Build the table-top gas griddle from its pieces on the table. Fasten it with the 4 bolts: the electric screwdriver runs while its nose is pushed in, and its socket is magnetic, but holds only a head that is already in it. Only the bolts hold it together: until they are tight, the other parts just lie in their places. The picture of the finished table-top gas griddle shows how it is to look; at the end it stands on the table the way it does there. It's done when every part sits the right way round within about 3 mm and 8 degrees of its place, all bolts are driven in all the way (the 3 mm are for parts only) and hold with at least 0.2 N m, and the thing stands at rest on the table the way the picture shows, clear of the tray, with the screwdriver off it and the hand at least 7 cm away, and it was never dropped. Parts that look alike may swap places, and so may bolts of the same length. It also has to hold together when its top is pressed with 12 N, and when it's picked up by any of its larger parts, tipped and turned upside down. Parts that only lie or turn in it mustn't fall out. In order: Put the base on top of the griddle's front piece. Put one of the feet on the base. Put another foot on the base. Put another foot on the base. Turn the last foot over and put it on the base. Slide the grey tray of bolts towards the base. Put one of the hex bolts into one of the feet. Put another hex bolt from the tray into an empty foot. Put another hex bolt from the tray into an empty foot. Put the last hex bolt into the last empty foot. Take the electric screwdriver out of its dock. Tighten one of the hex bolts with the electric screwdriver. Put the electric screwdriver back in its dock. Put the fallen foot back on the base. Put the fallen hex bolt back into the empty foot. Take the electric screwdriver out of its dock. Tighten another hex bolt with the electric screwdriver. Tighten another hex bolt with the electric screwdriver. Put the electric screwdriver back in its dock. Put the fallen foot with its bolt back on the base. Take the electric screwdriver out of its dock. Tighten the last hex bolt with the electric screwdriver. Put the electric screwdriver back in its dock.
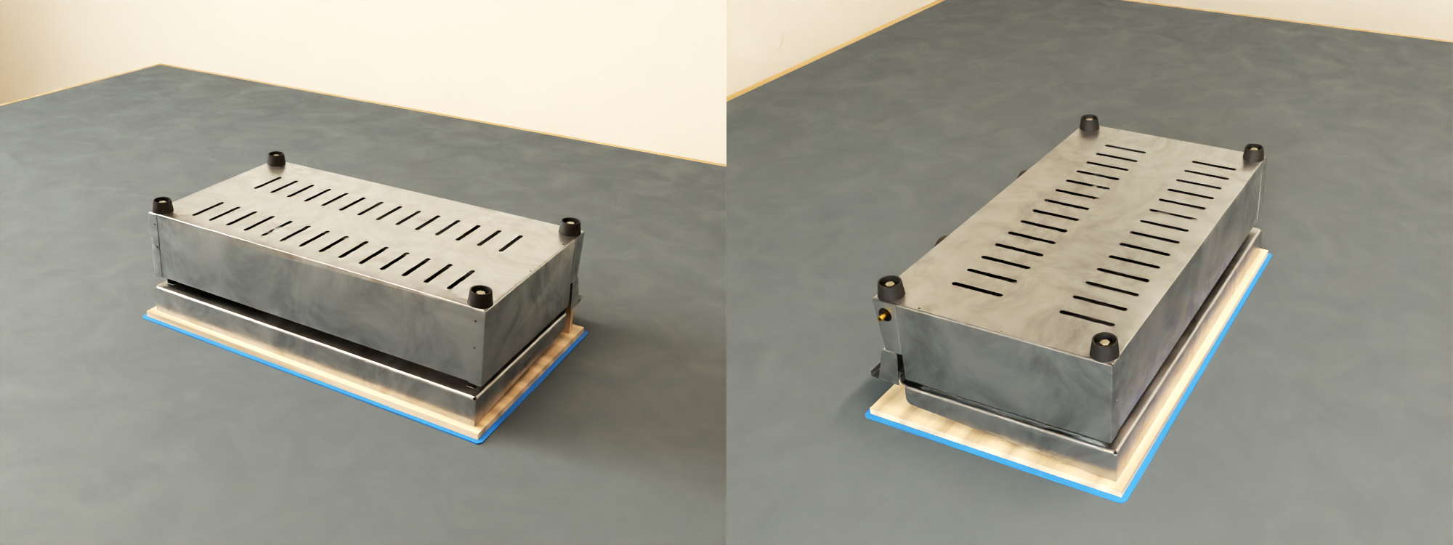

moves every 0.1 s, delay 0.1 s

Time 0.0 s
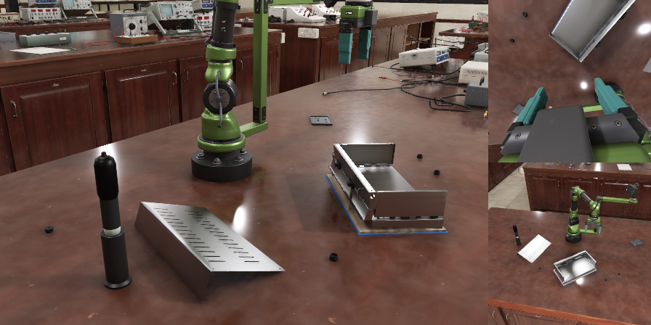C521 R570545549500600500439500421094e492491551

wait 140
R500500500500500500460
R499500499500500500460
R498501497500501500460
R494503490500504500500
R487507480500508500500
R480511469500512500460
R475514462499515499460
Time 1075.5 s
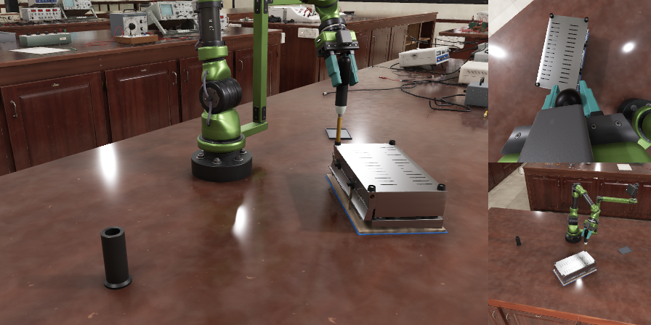C521 R563558536519585451408498461039e477491562

hold
hold
hold
hold
hold
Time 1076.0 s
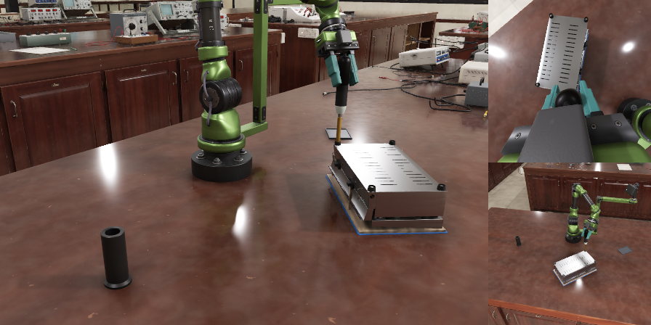C521 R563558536519585451408498461039e477491562

hold
hold
hold
hold
hold
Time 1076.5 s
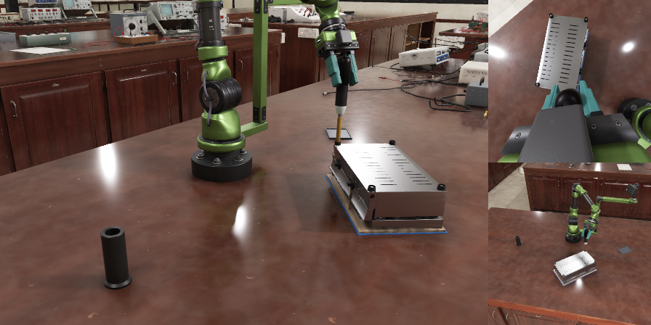C521 R563558536519585451408498461039e477491562

hold
hold
hold
hold
hold
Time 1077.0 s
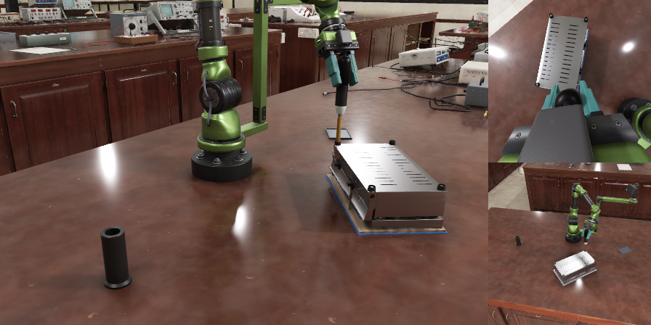C521 R563558536519585451408498461039e477491562

hold
hold
hold
hold
hold
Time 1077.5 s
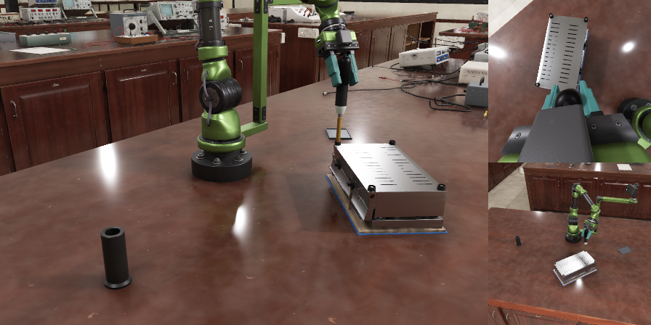C521 R563558536519585451408498462039e477491562

hold
hold
hold
hold
hold
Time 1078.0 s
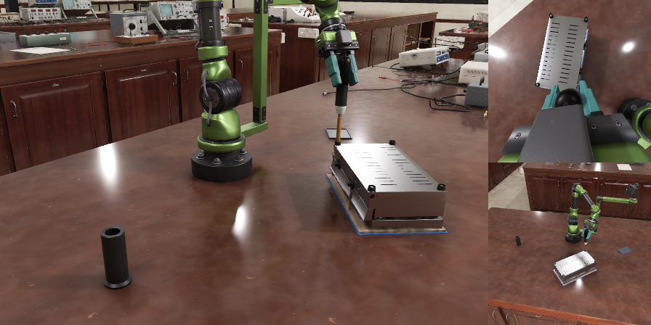C521 R563558536519585451408498462039e477491562

hold
hold
hold
hold
hold
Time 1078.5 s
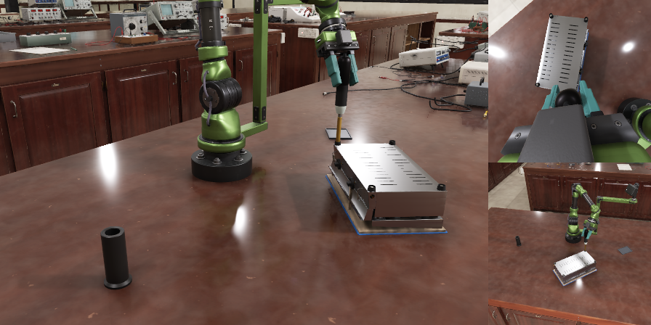C521 R563558536519585451408498462039e477491562

hold
hold
hold
hold
hold
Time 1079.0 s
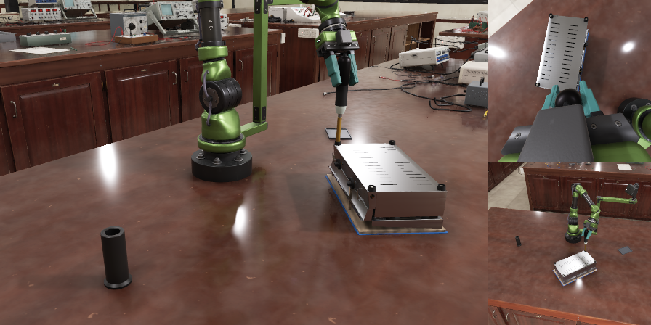C521 R563558536519585451408498462039e477491562

hold
R499502500
R499497500
R500492501
R504486501501499500500
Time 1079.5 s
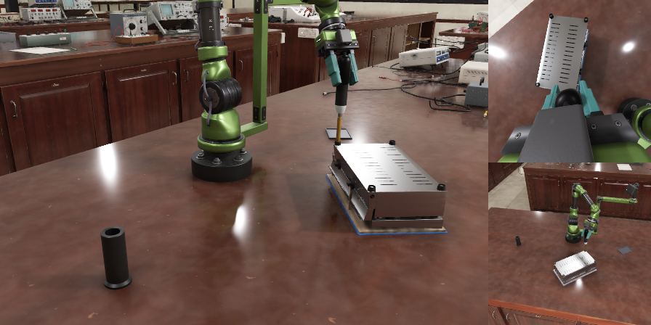C521 R563557536519585451408499462039e476492562

R511479501501496500500
R525482502500491500500
R538488504499486500500
R546493505500482500500
R549495506500481500500
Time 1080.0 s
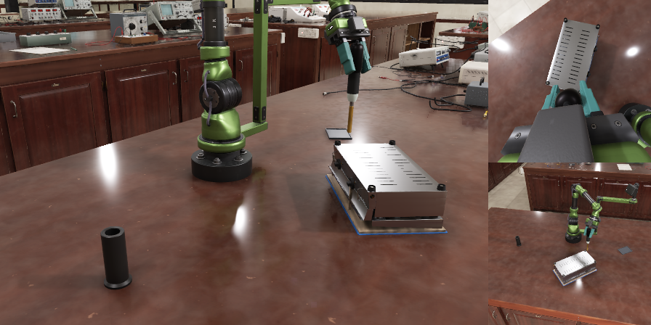C521 R576550537526586455415498448039e486491556

R550495508500481499500
R548496510500481499500
R541500510500484499500
R532504508500488499500
R519506505500492499500
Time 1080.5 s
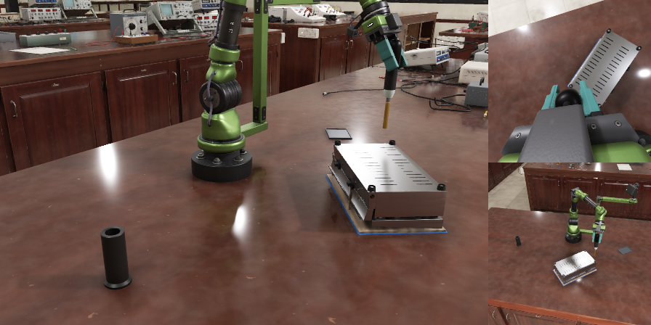C521 R599549542539586466435499424039e502493547

R508505502500496500500
R502503501
hold
hold
hold
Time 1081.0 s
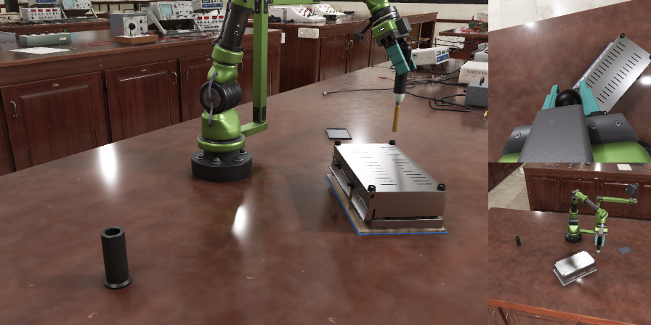C521 R603551543540586468439499421039e504493546

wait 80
R499500498
R498500496
R497501495
R497502495
R498502496
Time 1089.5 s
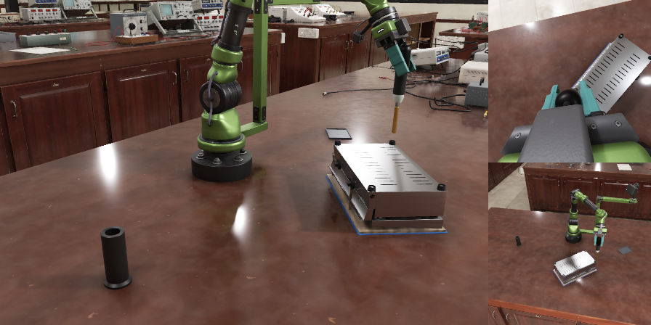C521 R602552541541586468439499421039e503493546

R498502497
R498503497
R498504497
R499504498
R500504499
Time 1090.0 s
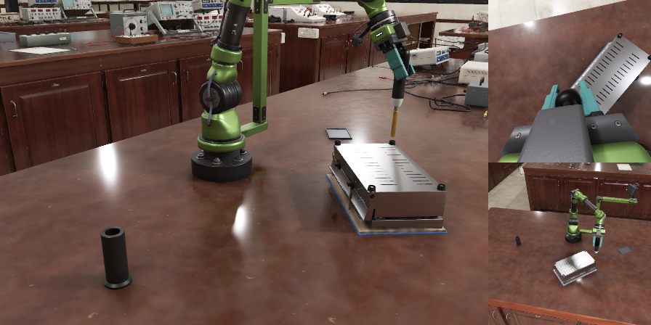C521 R601554539541585468439499421039e502493546

R500504500
R500503500
R500502500
R500502500
R499502500
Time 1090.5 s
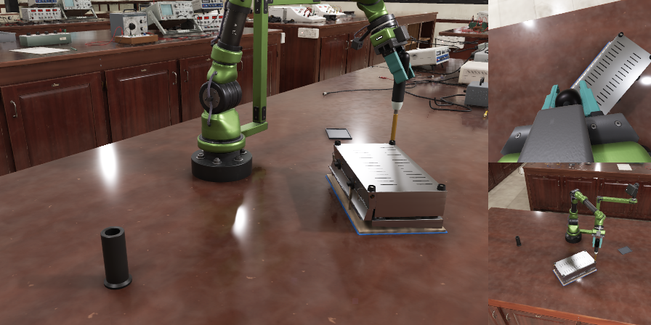C521 R601556539540586468439499421039e503493546

R499502501
R500501501
R500502501
R499503501
R498504500
